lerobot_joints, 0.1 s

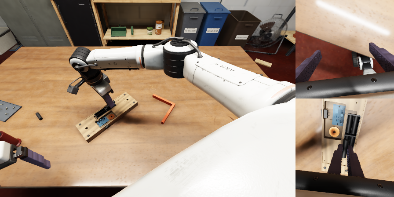R joints 80 7 -92 59 -103 87 -53, 561 -74 61, 3 -13 -99, 97 26 -1, 13. L joints 83 61 -95 116 -99 81 56, 400 266 84, 0 0 -100, -1 -100 0, 128. Torso joints 352. Base. Head -30 50. Camera 137 -38 557, 56 -32 -77, -50 -87 0
{"right_j1.pos": 79.8, "right_j2.pos": 7.4, "right_j3.pos": -91.8, "right_j4.pos": 58.7, "right_j5.pos": -103.1, "right_j6.pos": 87.1, "right_j7.pos": -52.6, "right_grip.pos": 10, "left_j1.pos": 82.6, "left_j2.pos": 60.6, "left_j3.pos": -95.4, "left_j4.pos": 116.0, "left_j5.pos": -98.6, "left_j6.pos": 80.9, "left_j7.pos": 55.9, "left_grip.pos": 100, "t1.pos": 352.1, "forward.pos": 0.0, "left.pos": 0.0, "turn_left.pos": 0.0, "pan.pos": -30.0, "tilt.pos": 50.1}

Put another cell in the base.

{"right_j1.pos": 79.2, "right_j2.pos": 7.6, "right_j3.pos": -92.1, "right_j4.pos": 58.7, "right_j5.pos": -103.5, "right_j6.pos": 86.3, "right_j7.pos": -52.6, "right_grip.pos": 0, "left_j1.pos": 82.6, "left_j2.pos": 60.7, "left_j3.pos": -95.4, "left_j4.pos": 116.0, "left_j5.pos": -98.6, "left_j6.pos": 80.9, "left_j7.pos": 55.9, "left_grip.pos": 100, "t1.pos": 352.1, "forward.pos": 0.0, "left.pos": 0.0, "turn_left.pos": 0.0, "pan.pos": -30.0, "tilt.pos": 50.1}
